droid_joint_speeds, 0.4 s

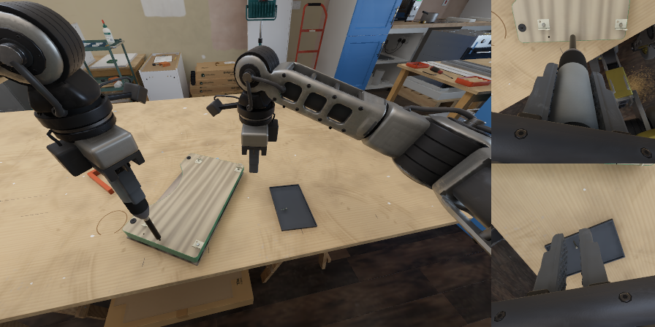R joints 82 8 -72 82 -101 105 -20, 456 9 159, 0 0 -100, 100 1 0, 14. L joints 117 62 -99 131 -71 93 38, 315 214 216, 1 -1 -100, -50 -86 0, 32. Torso joints 340. Base. Head 4 42. Camera 124 6 460, 74 5 -67, 7 -100 0

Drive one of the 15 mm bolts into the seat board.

[0.00, 0.00, 0.00, 0.00, 0.00, 0.00, 0.00, 0.87, -0.01, 0.03, 0.00, 0.01, -0.02, 0.00, -0.02, 1.00, 0.000, 0.000, 0.000, 0.000, 0.00, 0.00]
